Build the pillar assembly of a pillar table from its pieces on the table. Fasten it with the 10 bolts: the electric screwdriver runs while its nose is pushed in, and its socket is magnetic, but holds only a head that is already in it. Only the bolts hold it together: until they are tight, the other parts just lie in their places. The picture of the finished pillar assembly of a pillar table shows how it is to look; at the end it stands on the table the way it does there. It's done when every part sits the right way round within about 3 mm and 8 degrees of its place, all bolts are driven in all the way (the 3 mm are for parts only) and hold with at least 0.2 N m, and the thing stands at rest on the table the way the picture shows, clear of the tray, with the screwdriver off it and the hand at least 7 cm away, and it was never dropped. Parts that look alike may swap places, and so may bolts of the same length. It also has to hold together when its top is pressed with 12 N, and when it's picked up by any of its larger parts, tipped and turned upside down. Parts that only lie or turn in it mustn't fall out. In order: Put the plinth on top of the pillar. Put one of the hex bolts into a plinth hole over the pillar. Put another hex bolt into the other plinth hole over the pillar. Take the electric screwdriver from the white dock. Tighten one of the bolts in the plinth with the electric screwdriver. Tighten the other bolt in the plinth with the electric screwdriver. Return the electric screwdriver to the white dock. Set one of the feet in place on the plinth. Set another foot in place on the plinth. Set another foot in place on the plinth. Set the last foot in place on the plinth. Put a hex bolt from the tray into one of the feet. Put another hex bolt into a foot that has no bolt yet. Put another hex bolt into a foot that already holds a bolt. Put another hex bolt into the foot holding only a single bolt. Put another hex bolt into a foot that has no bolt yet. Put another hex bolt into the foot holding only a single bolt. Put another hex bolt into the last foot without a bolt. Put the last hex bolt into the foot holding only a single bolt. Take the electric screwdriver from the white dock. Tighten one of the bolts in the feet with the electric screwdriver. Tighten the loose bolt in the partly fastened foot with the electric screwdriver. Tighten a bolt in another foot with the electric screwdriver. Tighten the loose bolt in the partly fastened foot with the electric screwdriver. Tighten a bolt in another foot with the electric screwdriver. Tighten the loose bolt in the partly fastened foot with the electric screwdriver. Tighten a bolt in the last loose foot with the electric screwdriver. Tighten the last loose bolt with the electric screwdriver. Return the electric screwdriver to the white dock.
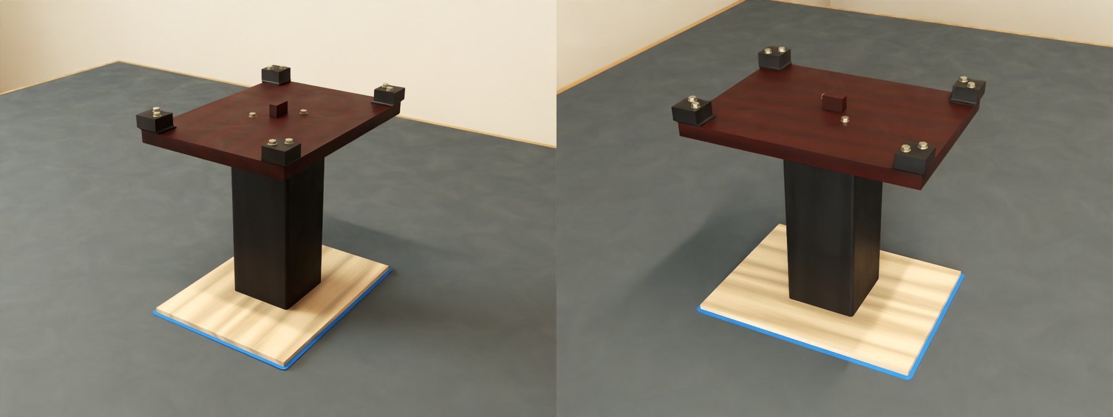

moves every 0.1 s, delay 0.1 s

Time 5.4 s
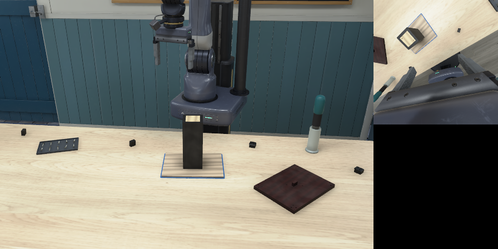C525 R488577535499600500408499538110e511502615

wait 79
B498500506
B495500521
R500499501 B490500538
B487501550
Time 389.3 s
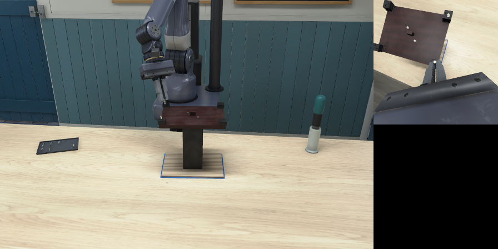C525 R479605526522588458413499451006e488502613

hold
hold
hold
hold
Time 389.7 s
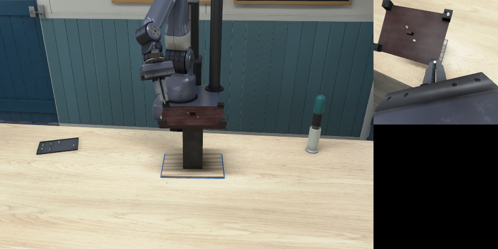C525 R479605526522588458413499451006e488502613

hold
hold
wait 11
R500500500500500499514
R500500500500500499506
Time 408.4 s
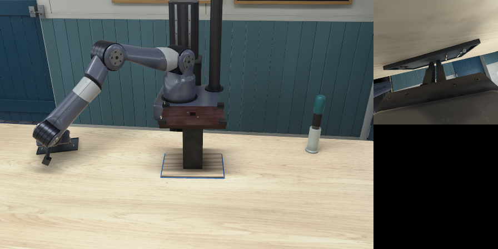C525 R372655548479555580403500474006e429571550

R503488500499500501500
R506483499497501501500
R513478498494502500500
R523477496491503500500
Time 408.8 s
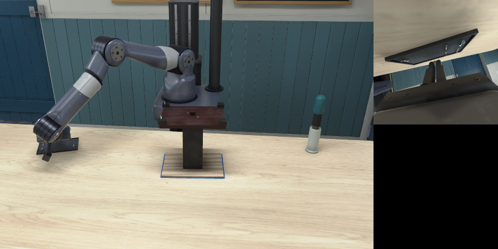C525 R374651547478557579403499474006e431566551

R534478494488505501500
R541479493485506501500
R543479492484506501500
R543479492483507501500
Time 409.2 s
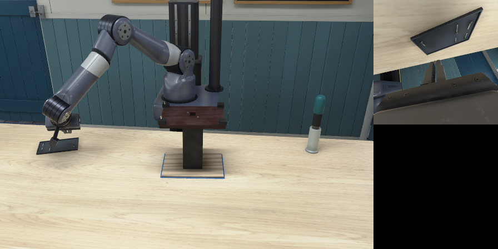C525 R387641545482570569402494481006e439547555

R544480492483507501500
R544480493483506501500
R544481493483506501500
R544481494483507500500
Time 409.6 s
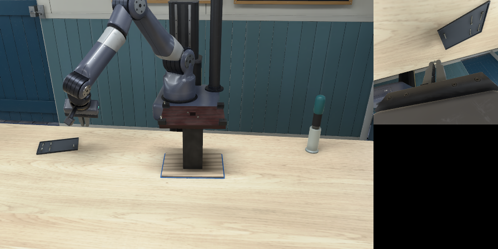C525 R406633541486585551401488492006e451528563

R544480494483507500500
R543479494483506501500
R542479494483506501500
R541479492483506501500
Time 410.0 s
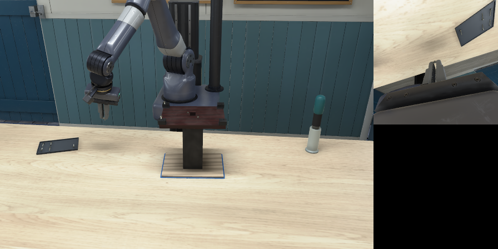C525 R425624538488595529401486505006e465514576

R542479492483506501500
R544480493483506501500
R543480492483506500500
R541479491484506500500
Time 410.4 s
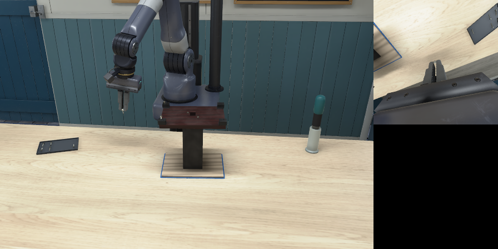C525 R444615535487599504402486517006e478505593

R540479491484506501500
R540479492483506501500
R540481494483506501500
R539485495484506500500
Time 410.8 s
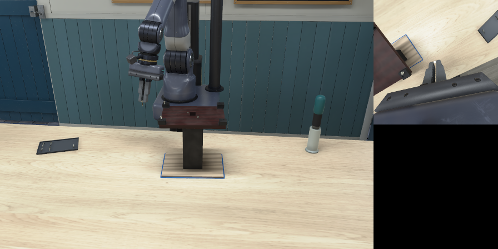C525 R462606531484597480405491529006e487502610

R536489495486505500500
R530493495488504501500
R522498495492503501500
R515501497495501500500
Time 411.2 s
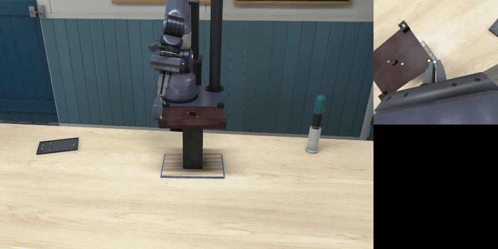C525 R478601529481590461408497538006e489502622

R507503498
R502503499499500500500
hold
hold
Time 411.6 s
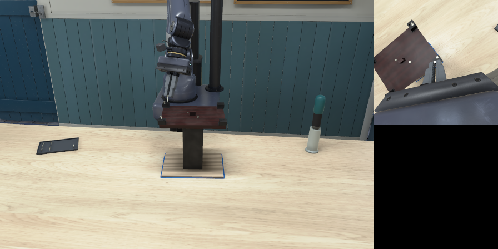C525 R483602528480588457408498539006e488502621

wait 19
R499500501
R499501501
R500502500
R500502500
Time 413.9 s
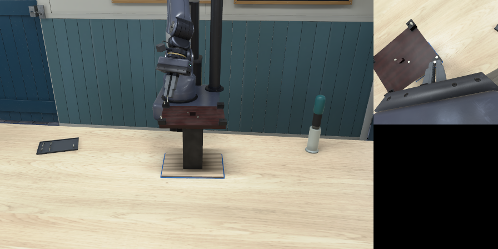C525 R482602528480588457408498539006e488502622

R500502500
hold
hold
hold
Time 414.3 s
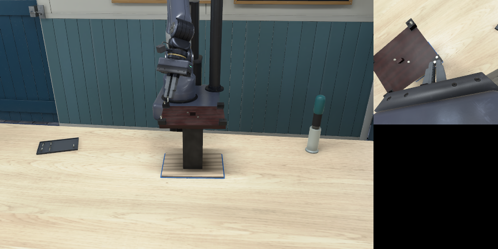C525 R483603528480588457408498539006e488502621

hold
hold
hold
hold
